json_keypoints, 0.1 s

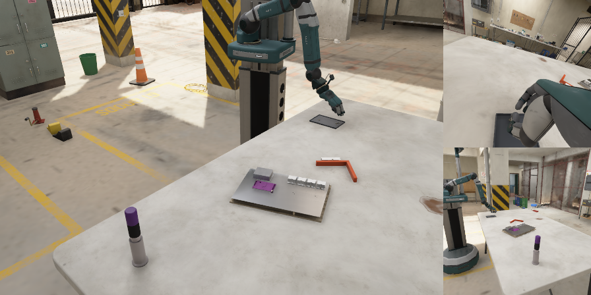R 161 549 49, -29 24 -93, 65 76 0, 2, tips 17 35 106, 18 59 108, 6 44 74. Base. Camera 1899 984 815, -74 -48 -48, -53 85 -4
{"arm": {"points": [195.2, 520.8, 160.5, 153.5, 541.2, 49.2, 167.5, 557.8, 49.2], "thumb": [17.5, 34.7, 106.3], "index": [18.2, 59.1, 107.8], "middle": [5.8, 43.8, 74.1]}, "base": [0.0, 0.0, 0.000]}

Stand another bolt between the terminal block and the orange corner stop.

{"arm": {"points": [192.8, 521.6, 160.2, 151.1, 541.6, 49.0, 164.9, 558.3, 48.9], "thumb": [17.7, 34.7, 105.6], "index": [18.4, 59.1, 108.2], "middle": [5.7, 43.8, 74.2]}, "base": [0.1, 0.0, 0.001]}
